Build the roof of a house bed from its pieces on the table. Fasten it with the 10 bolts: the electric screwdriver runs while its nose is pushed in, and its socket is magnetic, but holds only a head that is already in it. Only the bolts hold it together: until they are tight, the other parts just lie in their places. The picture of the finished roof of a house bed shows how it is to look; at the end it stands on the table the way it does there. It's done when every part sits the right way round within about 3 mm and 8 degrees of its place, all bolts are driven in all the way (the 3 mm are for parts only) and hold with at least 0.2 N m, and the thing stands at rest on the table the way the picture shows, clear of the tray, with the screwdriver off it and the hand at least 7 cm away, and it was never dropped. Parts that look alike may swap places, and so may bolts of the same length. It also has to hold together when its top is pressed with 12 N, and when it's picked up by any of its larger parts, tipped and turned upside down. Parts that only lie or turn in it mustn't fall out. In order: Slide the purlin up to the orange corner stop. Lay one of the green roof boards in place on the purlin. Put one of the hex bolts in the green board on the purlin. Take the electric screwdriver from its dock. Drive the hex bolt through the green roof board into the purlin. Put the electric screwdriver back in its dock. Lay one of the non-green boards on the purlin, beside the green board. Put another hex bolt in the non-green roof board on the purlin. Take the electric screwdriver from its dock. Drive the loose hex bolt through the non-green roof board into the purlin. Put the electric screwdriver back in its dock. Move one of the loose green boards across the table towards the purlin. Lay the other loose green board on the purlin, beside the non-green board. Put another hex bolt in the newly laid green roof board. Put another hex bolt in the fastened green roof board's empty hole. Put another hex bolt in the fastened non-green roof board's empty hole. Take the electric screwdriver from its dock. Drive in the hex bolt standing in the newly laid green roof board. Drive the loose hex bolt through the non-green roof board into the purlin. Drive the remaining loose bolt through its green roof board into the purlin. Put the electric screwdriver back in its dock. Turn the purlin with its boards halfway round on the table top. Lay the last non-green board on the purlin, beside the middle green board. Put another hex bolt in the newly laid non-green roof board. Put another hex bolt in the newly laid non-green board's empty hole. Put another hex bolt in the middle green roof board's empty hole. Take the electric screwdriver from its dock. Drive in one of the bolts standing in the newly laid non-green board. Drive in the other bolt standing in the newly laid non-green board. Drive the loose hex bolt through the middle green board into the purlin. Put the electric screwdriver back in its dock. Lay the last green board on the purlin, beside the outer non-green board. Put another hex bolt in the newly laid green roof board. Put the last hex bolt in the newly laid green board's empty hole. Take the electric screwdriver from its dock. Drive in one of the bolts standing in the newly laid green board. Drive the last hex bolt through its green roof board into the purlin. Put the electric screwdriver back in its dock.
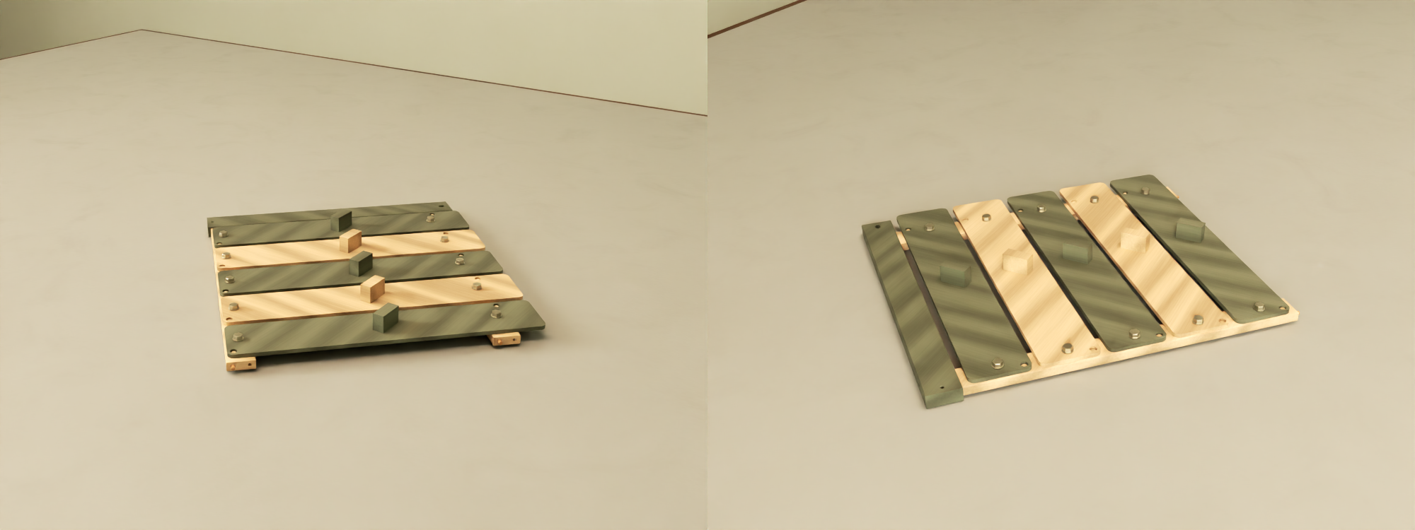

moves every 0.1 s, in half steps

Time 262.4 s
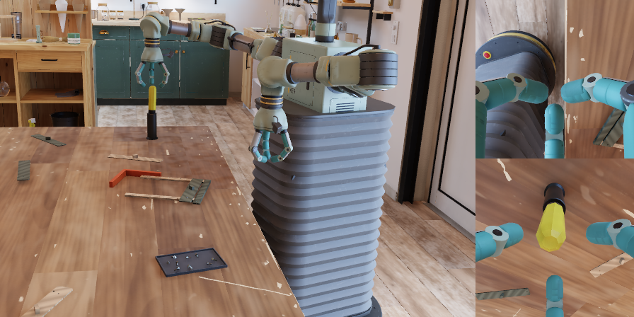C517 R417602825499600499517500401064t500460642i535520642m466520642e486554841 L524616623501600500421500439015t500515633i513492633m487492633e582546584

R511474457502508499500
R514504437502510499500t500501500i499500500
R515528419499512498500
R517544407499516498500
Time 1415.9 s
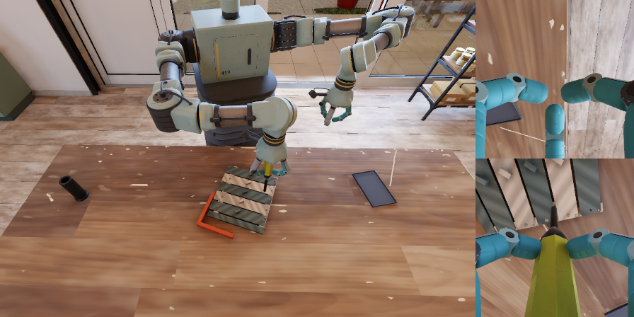C550 R523644358500600500589500546024t500479632i518510632m483510632e454590370 L585639410500600499457501590015t500515633i514492633m486492633e634574461

hold
hold
hold
hold
Ri487491490
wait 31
R497502502
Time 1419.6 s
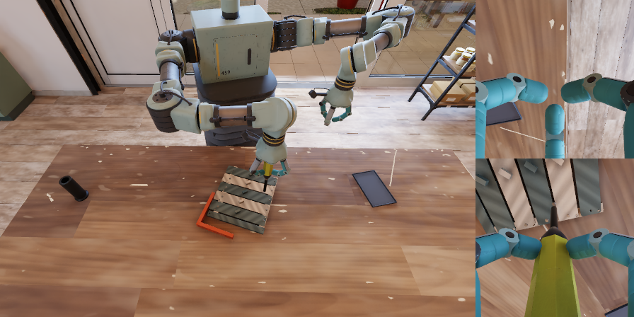C550 R523645358500600500589500546024t500479632i518509632m484510632e454591370 L585639410500600499457501590015t500515633i514492633m486492633e634574461

R495508503
R493510504
R493508504
R495508503
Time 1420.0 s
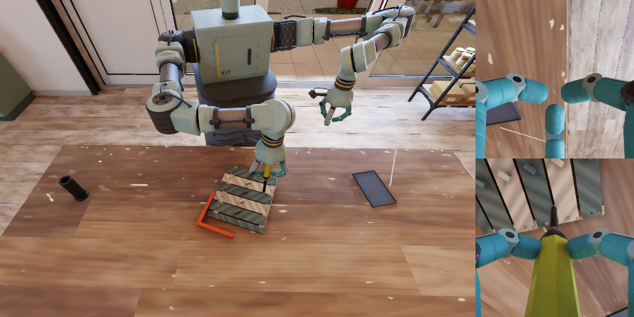C550 R523647359500600500589500546024t500479632i518509632m484510632e453592370 L585639410500600499457501590015t500515633i514492633m486492633e634574461

R497506502
R498506501
R498504501
R498502501
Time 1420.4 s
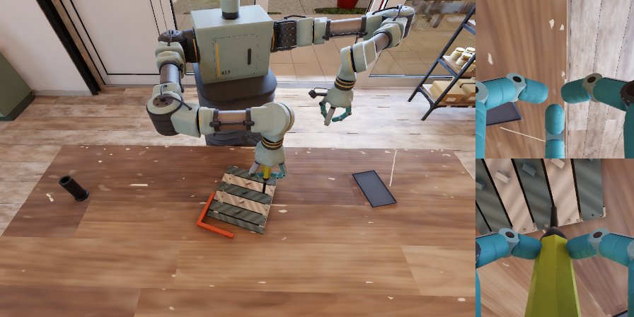C550 R522649359500600500589500546024t500479632i518509632m484510632e453593370 L585639410500600499457501590015t500515633i514492633m486492633e634574461

Rm512491491
R497500499
hold
R497500502
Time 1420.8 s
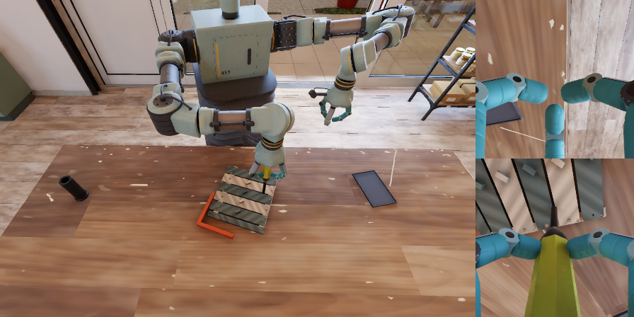C550 R522649359500600500589500546024t500479632i518509632m484510632e453593370 L585639410500600499457501590015t500515633i514492633m486492633e634574461

R497500502
R497500502497500499500
hold
hold
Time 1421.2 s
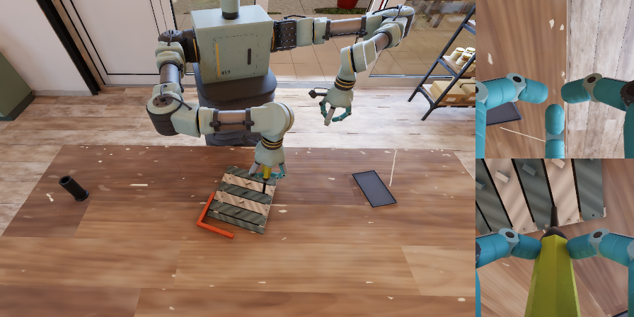C550 R522649359500600499589500546024t500479632i518509632m484510632e453593370 L585639410500600499457501590015t500515633i514492633m486492633e634574461

hold
R497500499500500500500
hold
R497502499
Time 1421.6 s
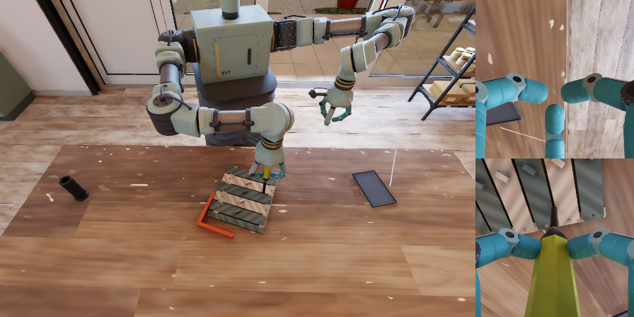C550 R522649359500600500589500546024t500479632i518509632m484510632e453593370 L585639410500600499457501590015t500515633i514492633m486492633e634574461

R498504501
R498506501
hold
R496506501
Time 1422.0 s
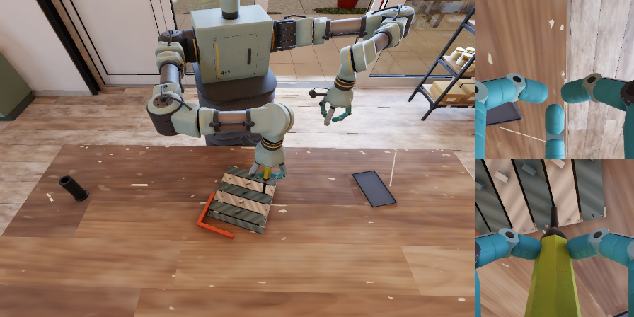C550 R523649359500600500589500546024t500479632i518509632m484510632e453594370 L585639410500600499457501590015t500515633i514492633m486492633e634574461

Ri486491490
R497504502m513491490
R497504502500500500500
hold
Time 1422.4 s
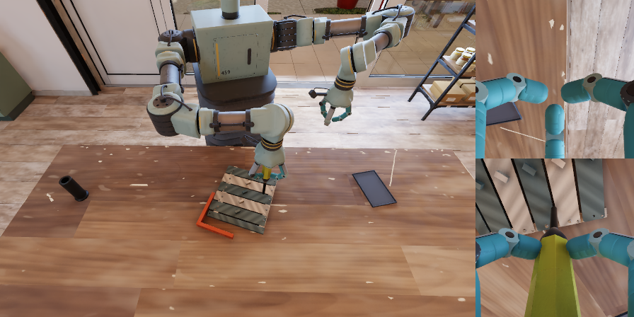C550 R522650359500600500589500546024t500479632i518509632m484510632e453594370 L585639410500600499457501590015t500515633i514492633m486492633e634574461

R498506501
hold
R497506499
hold
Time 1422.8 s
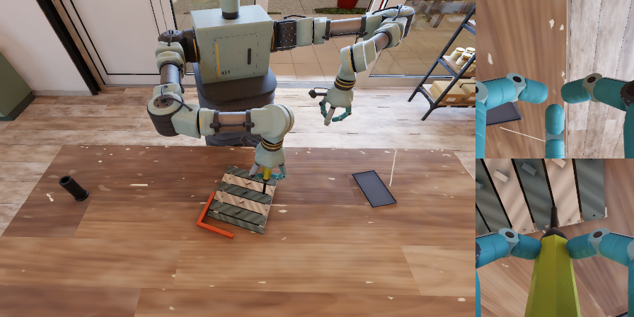C550 R523650358500600500589500546025t500479632i518509632m484510632e453594370 L585639410500600499457501590015t500515633i514492633m486492633e634574461

R497506502
hold
R496508505
R495506503
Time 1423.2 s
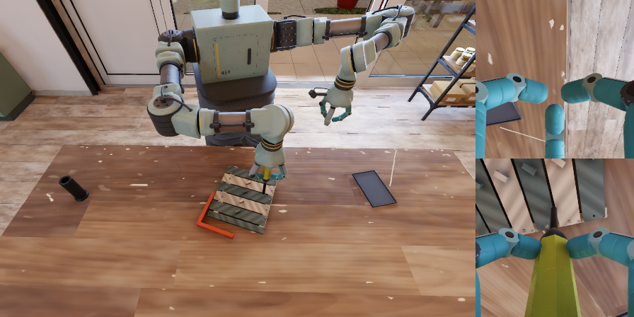C550 R523650359500600500589500546025t500479632i518509632m484510632e453594370 L585639410500600499457501590015t500515633i514492633m486492633e634574461

hold
R496506501
hold
R497508502m512491491
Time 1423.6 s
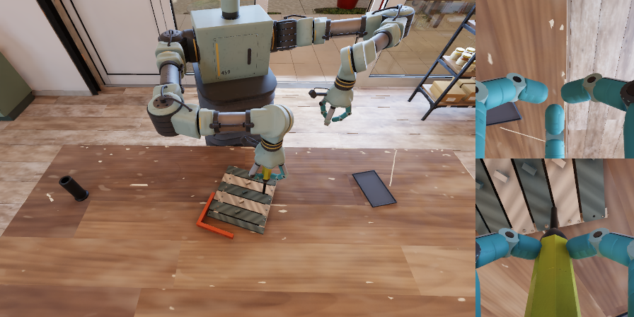C550 R523650359500600500589500546025t500479632i518509632m484510632e453595370 L585639410500600499457501590015t500515633i514492633m486492633e634574461

hold
hold
hold
hold
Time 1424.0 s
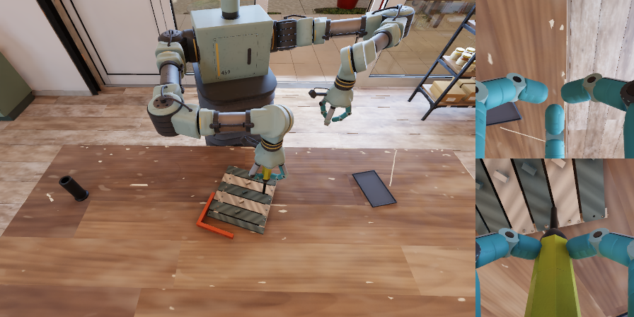C550 R523650359500600500589500546025t500479632i518509632m484510632e453595370 L585639410500600499457501590015t500515633i514492633m486492633e634574461

Re503484501
hold
R496500501
R496498501
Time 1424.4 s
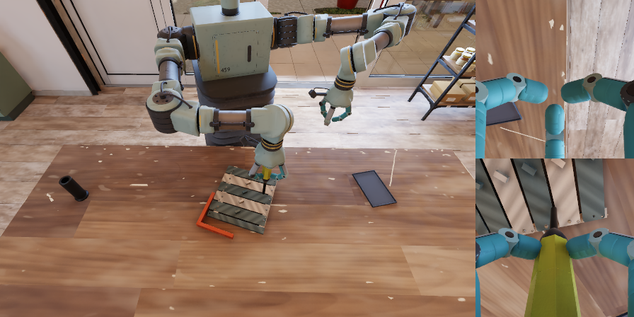C550 R523650359500600500589500546025t500479632i518509632m484510632e453592370 L585639410500600499457501590015t500515633i514492633m486492633e634573460

R496488501
R497484502
R497480502
R497474502
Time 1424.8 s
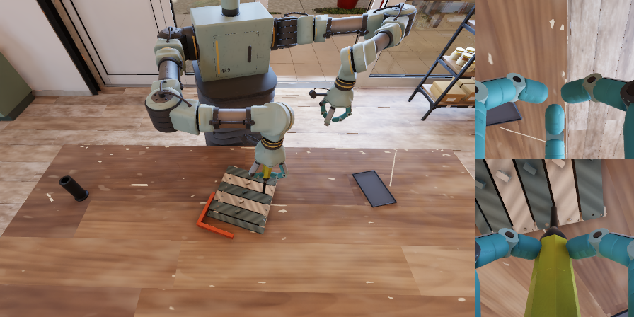C550 R522648358500600500589500546024t500479632i518509632m483510632e453590370 L585639410499600499457501590015t500515633i514492633m486492633e634573461

R498476504
R503480508
R516484521
R527486533i487491490
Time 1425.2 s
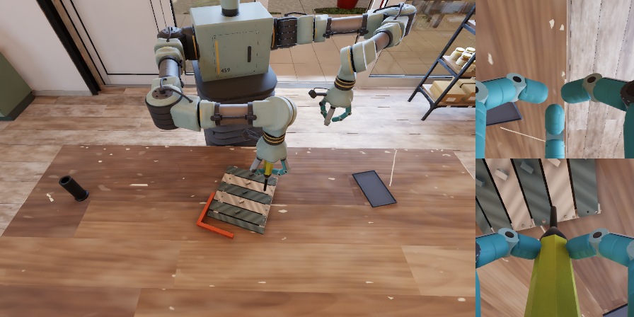C550 R524645361500600500589500546024t500478632i518509632m483510632e454588370 L585639410500600499457501590015t500515633i514492633m486492633e634573461

R539490544
R542494549
R541496547
R531496539
